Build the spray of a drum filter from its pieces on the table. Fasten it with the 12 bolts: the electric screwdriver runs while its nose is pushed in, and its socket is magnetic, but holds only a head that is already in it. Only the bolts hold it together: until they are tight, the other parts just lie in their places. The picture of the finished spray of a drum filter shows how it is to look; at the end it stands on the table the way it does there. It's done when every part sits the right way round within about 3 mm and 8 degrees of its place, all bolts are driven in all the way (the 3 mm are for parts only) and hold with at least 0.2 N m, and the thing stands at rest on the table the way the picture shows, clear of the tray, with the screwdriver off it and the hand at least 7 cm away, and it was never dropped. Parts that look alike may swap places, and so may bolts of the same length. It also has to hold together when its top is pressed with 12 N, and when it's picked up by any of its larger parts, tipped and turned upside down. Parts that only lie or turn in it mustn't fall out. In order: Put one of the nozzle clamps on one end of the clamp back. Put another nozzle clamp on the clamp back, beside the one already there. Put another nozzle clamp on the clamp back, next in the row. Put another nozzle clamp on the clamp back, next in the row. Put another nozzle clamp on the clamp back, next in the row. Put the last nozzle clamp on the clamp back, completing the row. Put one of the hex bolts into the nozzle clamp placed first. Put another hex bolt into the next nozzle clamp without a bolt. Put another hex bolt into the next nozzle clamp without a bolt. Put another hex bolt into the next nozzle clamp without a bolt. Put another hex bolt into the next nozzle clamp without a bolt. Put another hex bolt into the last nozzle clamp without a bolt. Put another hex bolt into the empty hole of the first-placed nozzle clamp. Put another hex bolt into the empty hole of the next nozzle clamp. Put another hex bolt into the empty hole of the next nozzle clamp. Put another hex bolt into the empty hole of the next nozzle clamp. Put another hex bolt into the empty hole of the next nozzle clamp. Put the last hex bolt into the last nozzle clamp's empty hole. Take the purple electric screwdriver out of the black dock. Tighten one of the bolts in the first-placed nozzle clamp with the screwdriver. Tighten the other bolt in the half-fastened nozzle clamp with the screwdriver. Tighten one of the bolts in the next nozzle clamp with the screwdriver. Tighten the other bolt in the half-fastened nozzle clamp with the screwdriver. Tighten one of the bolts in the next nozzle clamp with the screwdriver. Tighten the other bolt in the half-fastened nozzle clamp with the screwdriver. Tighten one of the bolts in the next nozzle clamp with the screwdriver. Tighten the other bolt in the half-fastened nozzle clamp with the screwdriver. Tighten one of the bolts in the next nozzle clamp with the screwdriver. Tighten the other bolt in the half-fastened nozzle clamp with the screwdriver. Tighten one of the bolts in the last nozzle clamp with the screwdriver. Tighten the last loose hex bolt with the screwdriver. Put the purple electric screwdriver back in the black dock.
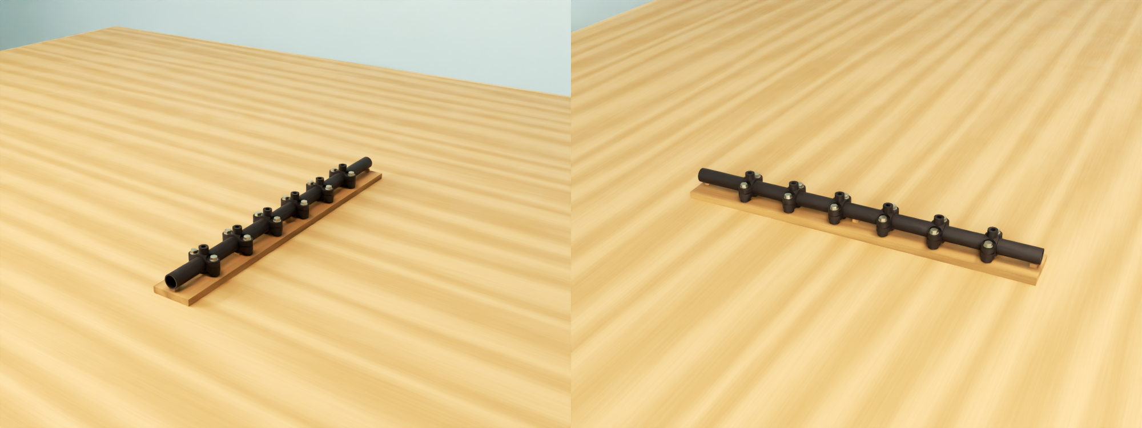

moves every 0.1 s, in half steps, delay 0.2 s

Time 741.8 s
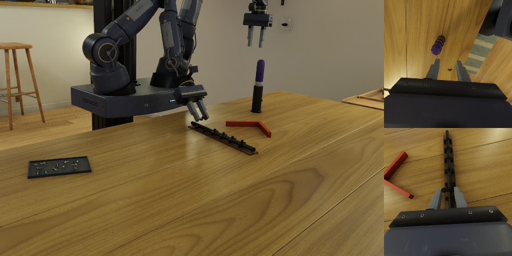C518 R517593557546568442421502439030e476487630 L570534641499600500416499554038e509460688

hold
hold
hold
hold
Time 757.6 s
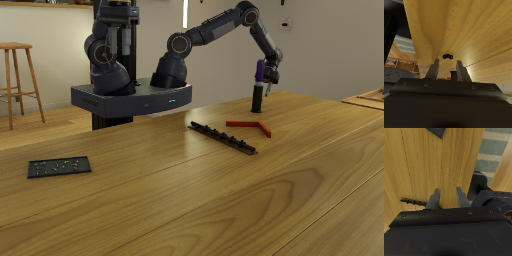C518 R453534518500600499417501556039e443459594 L589595687470574439589500455043e563502683

L491512489
L494508492502500499505
L496504495
hold
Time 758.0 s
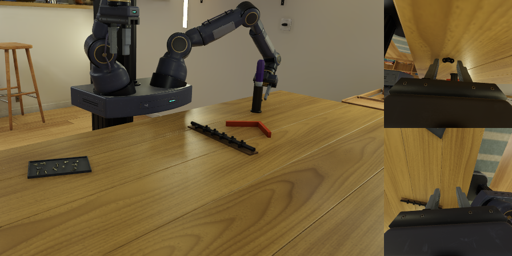C518 R453534518500600499417501556039e443459594 L588599684470574439590500456038e563502682

hold
L497498500499500498488
hold
L498498501500500500500
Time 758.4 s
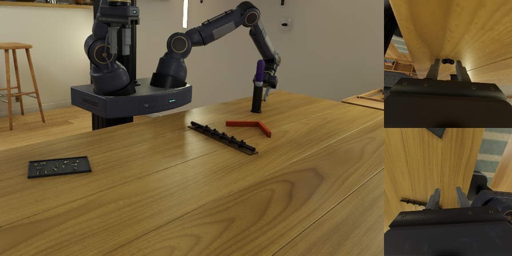C518 R453534518500600499417501556039e443459594 L588599684471574439590500456038e563502682

hold
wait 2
L497496500500500500496
hold
L497498500
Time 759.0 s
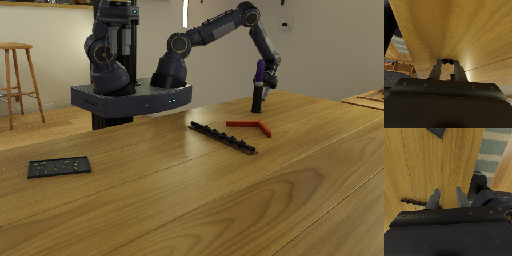C518 R453534518500600499417501556039e443459594 L588599684471574439590500456029e563502682

hold
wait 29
L497492500
L497484500
L496476498
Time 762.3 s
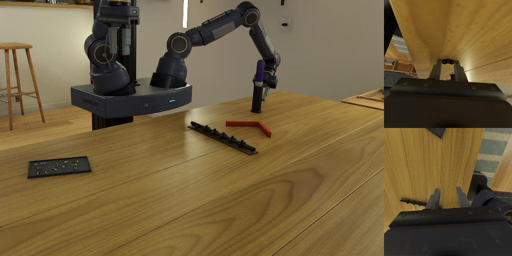C518 R453534518500600499417501556039e443459594 L587599684471574439590500456029e563502682

L491470495500502500500
L474462483503506498500
L455454469508512497500
L446450461512520493500e450424458
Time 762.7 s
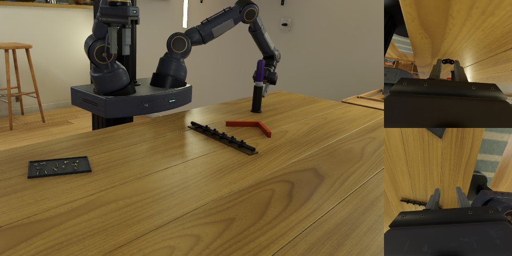C518 R453534518500600499417501556039e443459594 L585593682470575441589500454029e560495680

L447454458517526489500
L448458457517530486500
L451458460519530485500
L453458463519530485500
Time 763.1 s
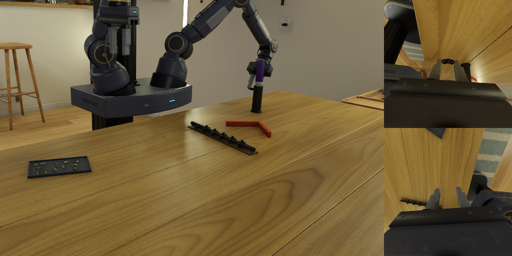C518 R453534518500600499417501556039e443459594 L574583673467583455579499439029e546478672

L453458463516530485500
L452460461515530483500
L451464460514530482500
L453468456514530482500
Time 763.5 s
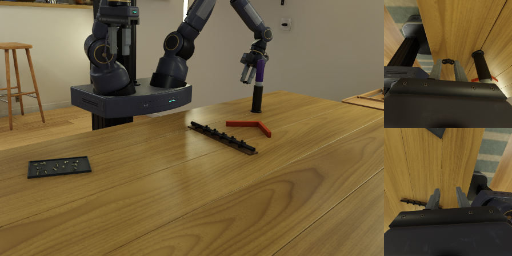C518 R453534518500600499417501556039e443459594 L563574664470592474563499422029e527465674

L457474452511530481500
L460480445510530480500
L461484444510530480500
L464490441507528479500
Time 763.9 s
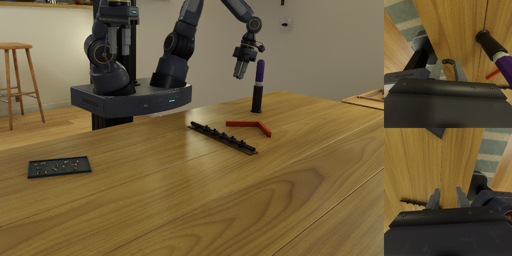C518 R453534518500600499417501556039e443459594 L553569654480597489543499410029e512461685

L465496439506528478500
L466502437506530478500
L471508437504530479500
L475512436501528479500
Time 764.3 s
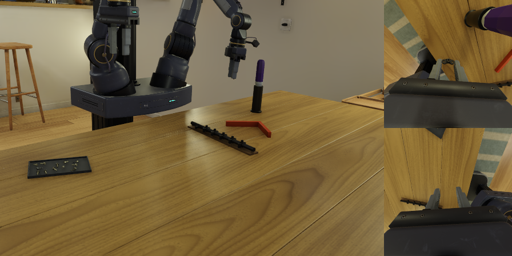C518 R453534518500600499417501556039e443459594 L546569641495600498521499402029e510461688

L477516434500530477500
L478518436500530477500
L478520436498528478500e495492432
L479520438496528478500
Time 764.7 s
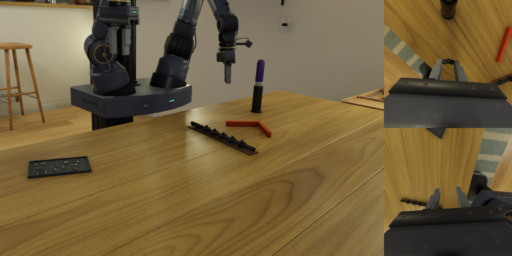C518 R453534518500600499417501556039e443459594 L541572626512599499499499400029e512459678

L479520440494530477500
L479518440494530477500
L476516437493530478500
L475516438491528479500
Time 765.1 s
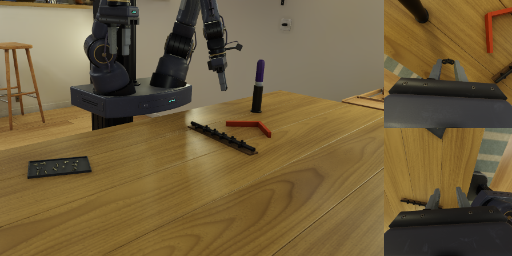C518 R453534518500600499417501556039e443459594 L537577613529595492476499403029e508458662

L472516438491528479500
L470514442490528480500
L473512445488526481500
L475514458493524485500e392526437
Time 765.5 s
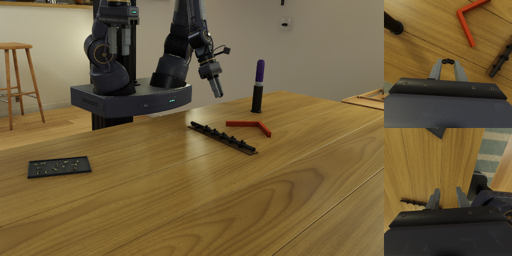C518 R453534517500600499417501556039e443459594 L531581599541589478455498411029e494459645

L476508466495520487500e485514471
L477502464490518487500
L480500462487518490500
L474508457487522487500
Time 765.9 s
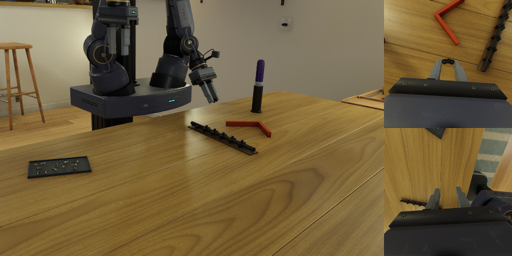C518 R453534517500600499417501556039e443459594 L526584590546582466441499419029e485463636

L465512449485526484500
L459516441482530484500
L456520438482530486500
L456526438484524490500
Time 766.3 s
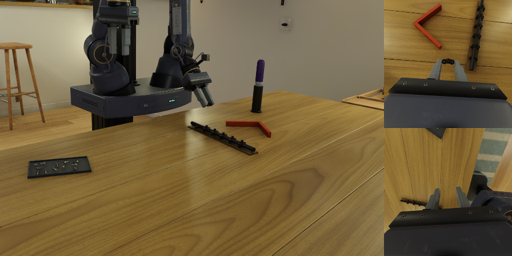C518 R452534517500600499417501556039e443459594 L520586579546573449427499432029e490467626

L460528445489516493500e479542443
L469522461495510497500
L480514478497504500500
L491506492
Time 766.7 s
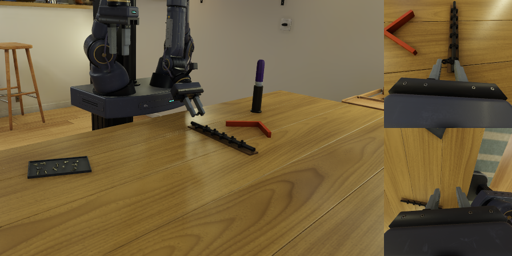C518 R452534517500600499417501556039e443459594 L512592566543565438418498442029e487476614

hold
hold
L501500502
hold
hold
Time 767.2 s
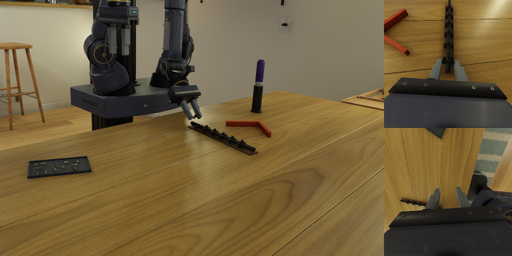C518 R452534517500600499417501556039e443459594 L510593565542565437418498443029e486477613

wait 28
L498498501500500500508
L502500499
L505504494
L509508485
L511510481
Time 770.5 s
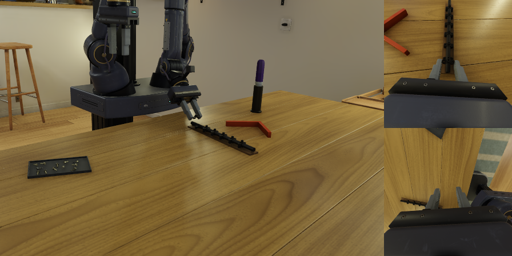C518 R452534517500600499417501556039e443459594 L511594564542565437418498443029e487478612

L509510485
L505510491
L502510499
L500508500
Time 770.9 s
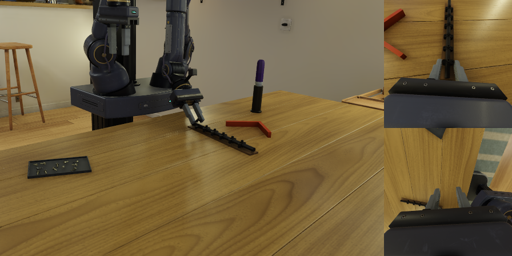C518 R452534517500600499417501556039e443459594 L513596561543565437418498442029e488480610

L500506503
L500506503
L500504503
L500502500
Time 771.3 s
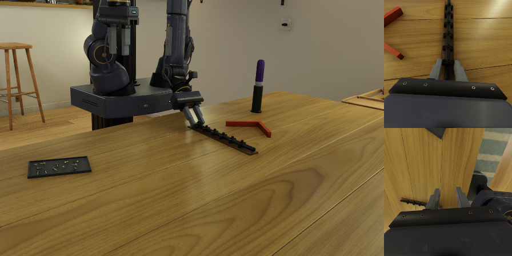C518 R452534517500600499417501556039e443459594 L513598560542565437418498443029e488482608

L500502500
hold
hold
hold
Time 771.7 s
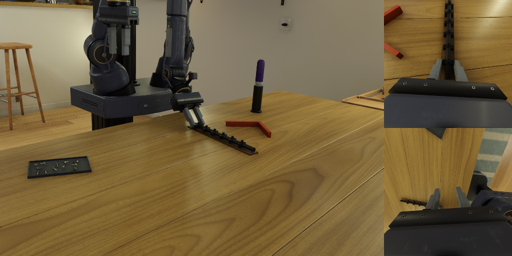C518 R452534517500600499417501556039e443459594 L513599560543565437418498442030e488483607

hold
hold
hold
hold
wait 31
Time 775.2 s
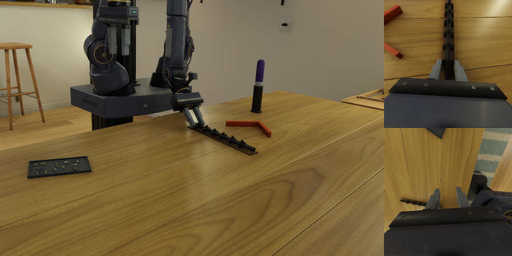C518 R452534517500600499417501556039e443459594 L513599560542565437418498443030e488483607

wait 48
R498500501500500500473 L500500503500500500515
R496506495500502500500 L500500503500500500509
R494514489500508500500 L500498503
R493522485502520499500 L500492503
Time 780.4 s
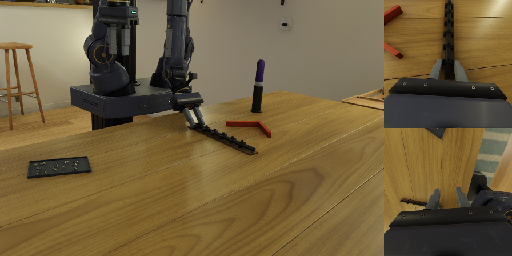C518 R452535517500600500417500556039e443459593 L513599560543565437418498443030e488483607

R492526483503530498500e525510470 L501482502
R491524485502534496500 L500476503
R492520486502538496500 L501472504
R493516491503536495500 L505470509
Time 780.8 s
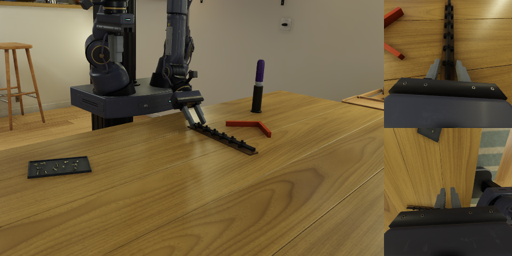C518 R451541513502600501430501572012e448461587 L513596560542565437418498442039e488480610

R495516491503536495500e522512480 L511464517503496500500e493468536
R495514491502536496500 L525462539508486504500
R495514491502538496500 L537462554511476507500
R495516491502538496500 L541462559510468510500
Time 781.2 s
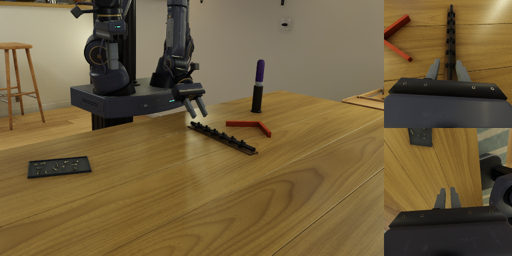C518 R449545510506600503453500588012e452463583 L516589565544567441421499439039e488473618

R494516489502536496500 L537462557511466511500e461466561
R493516488501534494500 L535464554513468513500e466472557
R493516491499534496500 L534464550510468513500e507472555
R495516491499534496500 L537464550510468513500
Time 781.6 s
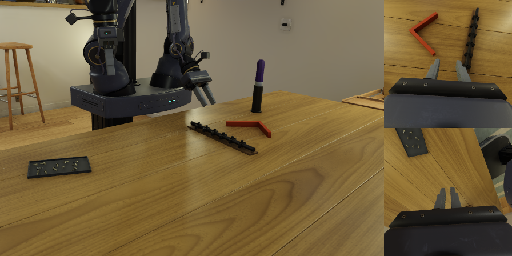C518 R448549507510599502479500598012e455465579 L524581577550576459438498422039e483465632

R495516491499536496500e517512486 L539464553511466514500
R494516489499538496500 L539462556511466517500
R494514489499536496500 L537464557508468517500
R494514489498536494500e514512489 L537464557508466517500
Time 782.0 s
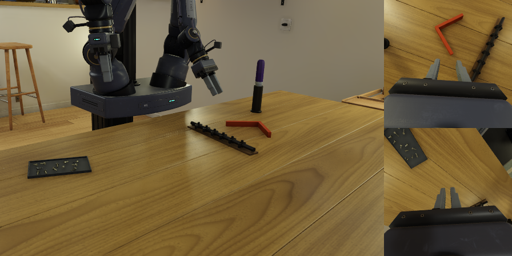C518 R447553504514599499507500600012e458468576 L532572588549584477459499409039e496459646

R494516489498536494500 L537462554508466517500
R496514488499536496500 L535462554505466516500
R494514489499536496500 L535462554504466518500
R494516489498536494500e518514491 L536464556502466519500
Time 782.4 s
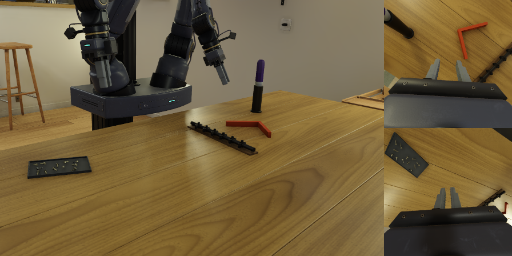C518 R446556501516598494535500594012e461470573 L540564600541591493484499401039e505458661

R494516489496536495500 L533464555501468517500
R493516488496536495500 L535462554501466517500
R491516489496536495500 L535460554501466517500
R494516489498536497500 L536462553498466517500
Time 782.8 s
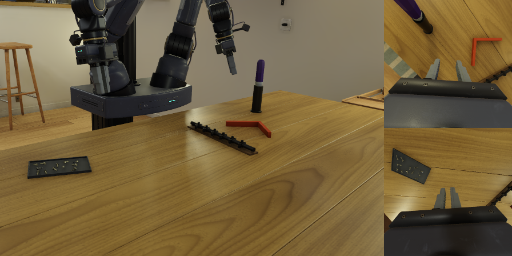C518 R445560498518598487559500580012e464473572 L547556611528596502510499400039e509458673

R494516489496536498500e525518496 L537462554497466515500
R493516488495536497500 L539462556495468516500
R491516489495536497500 L538462559495468516500
R491516489495536497500e526522497 L536462559495466516500
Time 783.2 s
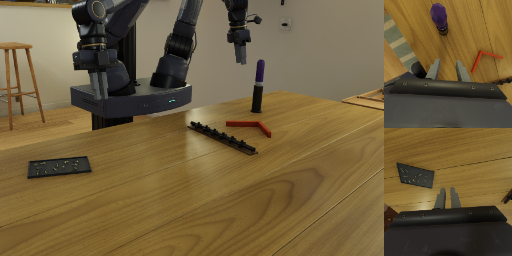C518 R444564495515597480579500561012e469476570 L555547623514599504534500406039e510459682

R494516489495538497500 L536460556492466516500
R495516487496538498500 L536460553493472513500
R494516489496536498500 L535460551496482508500
R494516489494536499500 L527470537498490504500
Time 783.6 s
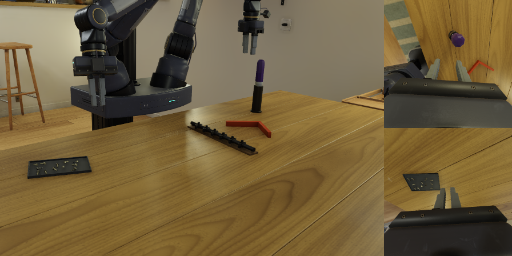C518 R442568492510596473593500536012e474481570 L564539635501600501556500417039e510460687

R494518489494536499500 L516480523
R493518488494536499500e530536497 L505490509
R492516486494536499500
R492516486494536499500
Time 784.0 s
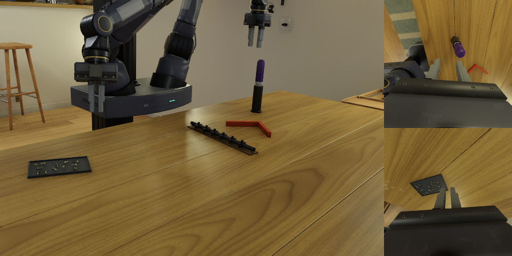C518 R441572490503594467600500509012e480488569 L568534640499600500560500420039e509461689

R491516489494536499500
R491516489496536501500e530544497
R493516488496536501500
R493516488494538502500
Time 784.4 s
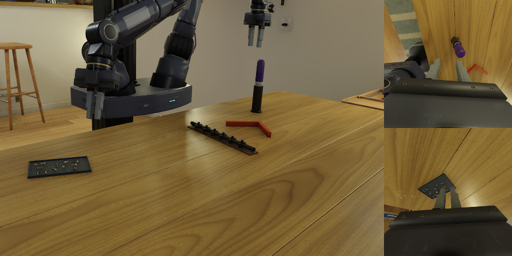C518 R440576487493593464598500481012e486496569 L568534640499600500560500420039e509461689

R493516488494538502500
R493516488496536501500
R493516488496536501500e522554493
R494516489494536502500
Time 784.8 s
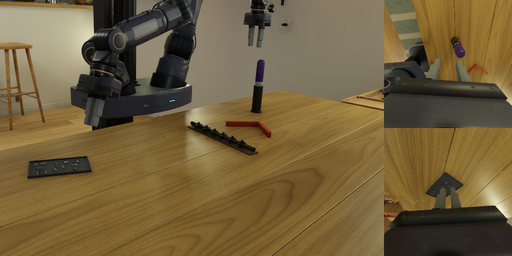C518 R438580484481592465589500454012e491506568 L568534640499600500559501420039e509461689

R494516489495536504500
R493516488497536502500 L498498501
R493516488497536502500
R493516488495538504500
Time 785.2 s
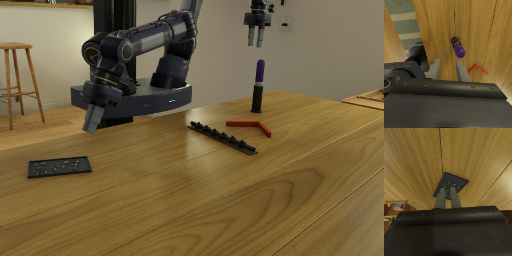C518 R437583481470590469573500431012e495517566 L568534640499600500559501420039e509461689

R493516488495538504500e506556482
R492518486498536504500
R492522486498536504500
R491526482498536504500
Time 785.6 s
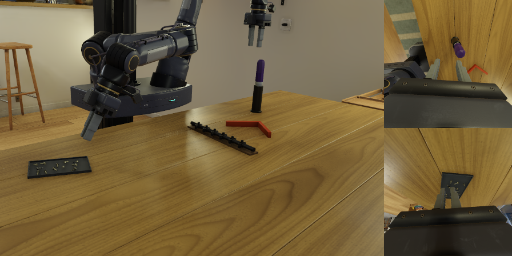C518 R436587478459588477550500414012e496528561 L568534640499600500559500420039e509460689

R491528479498532504500
R491524482497522502500
R493518488498510501500
Re495514491
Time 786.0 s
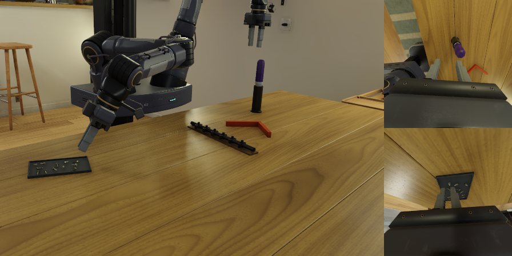C518 R434593474452587486529500404012e493536554 L568534640499600500560501420039e509460689

R499502498
R498500501499500498500
R498498501
hold
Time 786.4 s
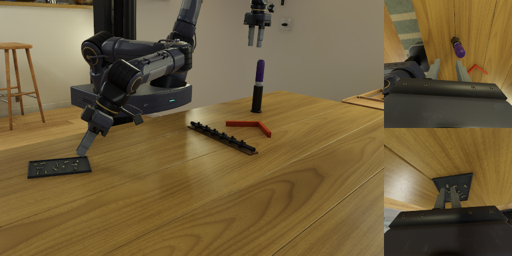C518 R434595473452586486527500404012e493538554 L568534640499600500560501420039e509460689

hold
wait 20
R497502500
R493508501500498500500
R490512500500496500500
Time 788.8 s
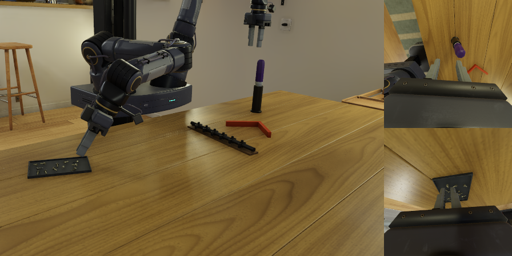C518 R434595473452587486527500404012e493538553 L568534640499600500559501420039e509460689

R487516500500494500500
R489516499500494500500
R490514497
R492512499
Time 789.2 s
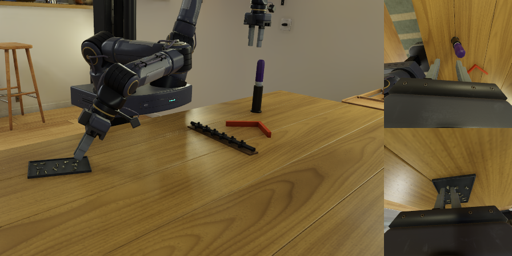C518 R432598473452586484531500405012e492539553 L568534640499600500559501420039e509460689

R494508499
R496504501
hold
hold
hold
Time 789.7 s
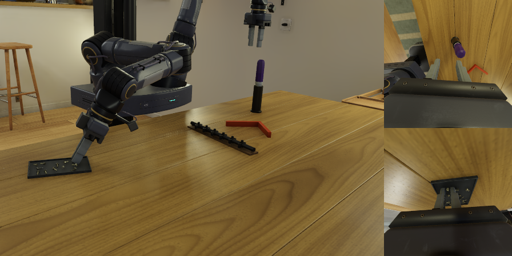C518 R431600473452587484532500405012e492539552 L568534640499600500559501420039e509460689

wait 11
R496504501500500500489
hold
hold
hold
hold
hold
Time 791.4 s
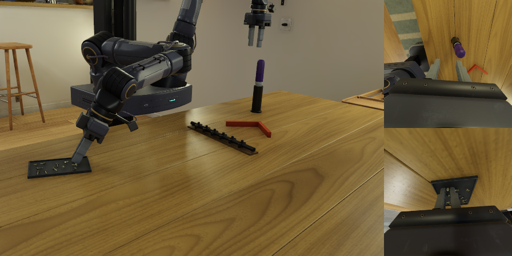C518 R431600473452586484532500405007e492539552 L568534640499600500559501420039e509460689

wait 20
R497498500
R497492500
R502480503502500499500
R513470507500500497500e505488509
R534462514501498492500 Le500502497
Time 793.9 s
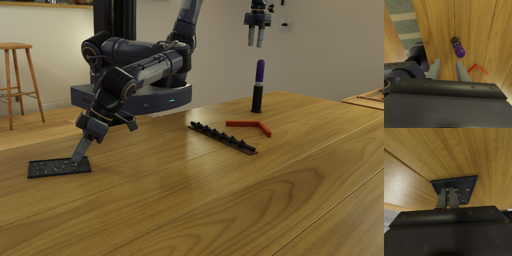C518 R431599473452587484532500405006e492538552 L568534640499600500559501420039e509460689

R556460523506496485500
R573466529509494475500e507446522
R583480532511494469500
R586486529514492466500
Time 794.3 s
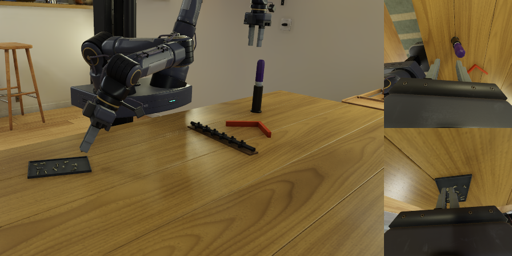C518 R440591476461591486534500406006e494529557 L568534640499600500559501420039e509460689

R589490527516492465500e492452509
R591492528514492466500
R589494529514492466500
R587496531516492465500e491466502
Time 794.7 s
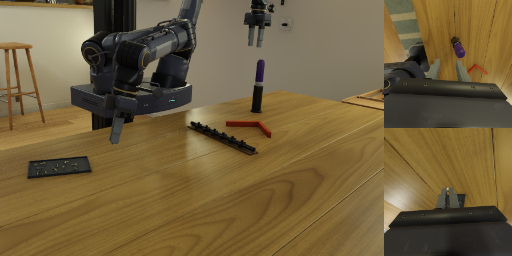C518 R460588483485599494539500408006e493518560 L568534640499600500560501420039e509461689

R586498532516492465500
R587498534517490466500
R587500534517492466500e489484496
R587500531517492466500
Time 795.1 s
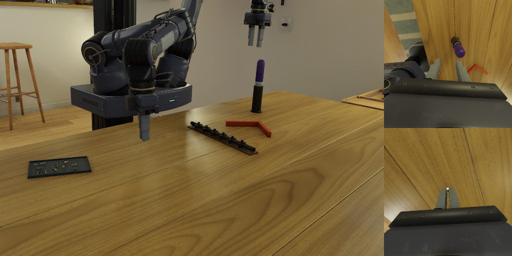C518 R480587490511599505545500411006e491511561 L568534640499600500559501420039e509460689

R586502532518492468500
R586500532518492468500e492496486
R587500534518492468500
R586500532518492468500
